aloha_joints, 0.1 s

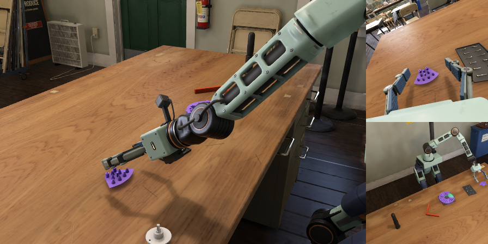R joints -72 60 -35 97 -88 20 -27, 620 345 70, 84 -9 -54, -15 -99 -6, 108. Torso joints 305. Base. Camera 156 946 509, 41 -81 -42, -89 -46 1
[-1.254, 1.053, -0.618, 1.684, -1.535, 0.358, -0.465, 0.78, 0.305, 0.000, 0.000, 0.000]

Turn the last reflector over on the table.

[-1.284, 1.074, -0.647, 1.684, -1.665, 0.328, -0.409, 0.78, 0.305, 0.000, 0.000, 0.000]
